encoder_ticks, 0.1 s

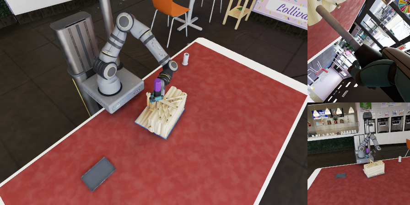R joints -92 35 -64 118 -49 75 36, 381 2 272, -34 -93 -12, 94 -34 -9, 0, tips 31 55 86, 16 28 62, 5 28 61. Torso joints 516. Base. Camera 761 -390 946, -40 46 -79, 74 67 1
1004,2449,1315,3386,1489,2901,2453,0,31,55,86,16,28,62,5,28,61,516,0,0,2048

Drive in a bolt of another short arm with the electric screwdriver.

1007,2452,1319,3391,1492,2895,2462,0,29,61,81,18,36,43,5,38,47,516,0,0,2048
